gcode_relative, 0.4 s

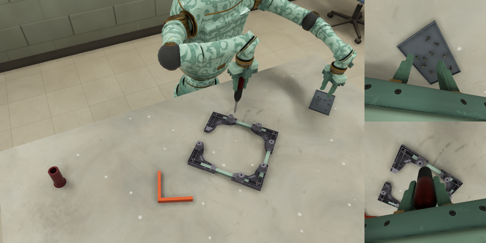R 431 -177 216, 1 0 -100, 31 95 0, 32. L 608 274 53, 0 -8 -100, 91 -41 3, 46. Base. Camera 1024 -966 1086, -51 42 -75, 63 78 0

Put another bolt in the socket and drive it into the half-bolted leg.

T1 G91 G1 X0.0 Y0.0 Z0.0 A0.0 B0.0 C0.0 S0.0
T2 G91 G1 X3.3 Y20.8 Z-5.6 A3.8 B0.3 C-16.3 S45.6
